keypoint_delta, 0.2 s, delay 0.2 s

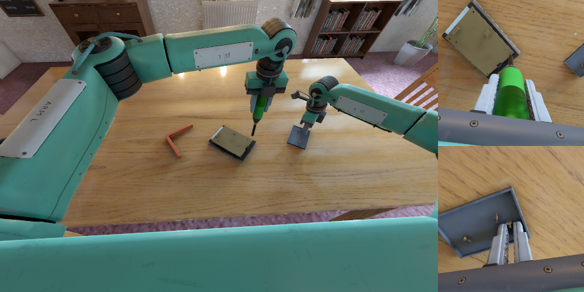R 382 567 490, 9 99 -6, 62 -1 79, 8. L 134 382 431, 0 100 0, 100 0 5, 35. Base. Head -3 54. Camera 583, 0 81 58, 100 0 0

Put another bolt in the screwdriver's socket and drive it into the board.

R501499499505500507495500495 L500499500466500498535500501 B500500500
